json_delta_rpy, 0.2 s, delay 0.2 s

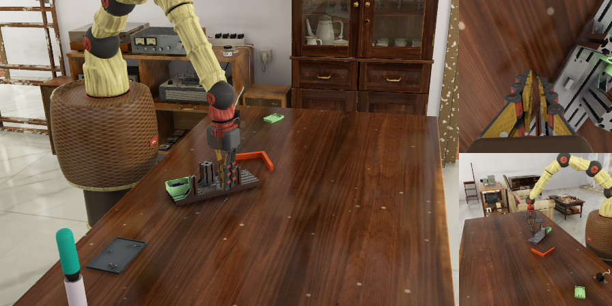R 596 -328 66, 0 0 -100, -94 33 0, 10. Base. Camera 1089 -1768 809, -29 87 -39, 95 30 -4

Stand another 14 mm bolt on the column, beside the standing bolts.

{"arm": {"position": {"x": -0.4, "y": 3.7, "z": -14.8}, "rotation": {"roll": 0.2, "pitch": 1.0, "yaw": -0.8}}}
